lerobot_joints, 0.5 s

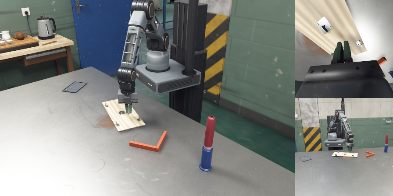R joints -41 39 107 1 34 -24, 393 292 818, -1 0 -100, -90 44 1, 5. Torso joints 480. Base. Camera 825 1337 1477, -40 -79 -47, -89 46 -2
{"j1.pos": -41.1, "j2.pos": 39.1, "j3.pos": 106.9, "j4.pos": 0.8, "j5.pos": 33.9, "j6.pos": -23.6, "grip.pos": 5, "t1.pos": 480.2, "forward.pos": 0.0, "left.pos": 0.0, "turn_left.pos": 0.0}

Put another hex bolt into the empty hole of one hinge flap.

{"j1.pos": -27.3, "j2.pos": 35.7, "j3.pos": 113.1, "j4.pos": 0.1, "j5.pos": 31.3, "j6.pos": -2.2, "grip.pos": 6, "t1.pos": 480.2, "forward.pos": 0.0, "left.pos": 0.0, "turn_left.pos": 0.0}
